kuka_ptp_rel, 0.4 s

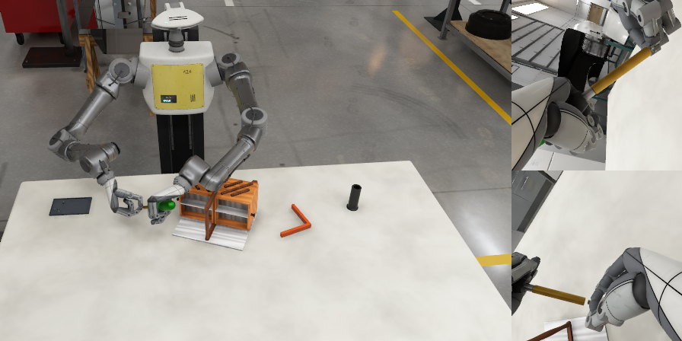R joints 38 44 -27 107 62 -65 119, 718 -153 151, 16 94 -30, 62 -33 -71, 0, tips 19 44 123, 20 56 124, 7 47 75, -11 45 67. L joints 79 26 -75 51 -70 17 116, 848 -95 177, 64 -15 -75, -18 92 -34, 0, tips 23 -65 115, 22 -42 71, 6 -40 72, -11 -39 64. Torso joints 632. Base. Camera 2077 -5 1333, -78 15 -60, 15 99 5

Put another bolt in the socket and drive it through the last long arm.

L: SET_middle({middle_x 0.2, middle_y -0.1, middle_z -1.9})
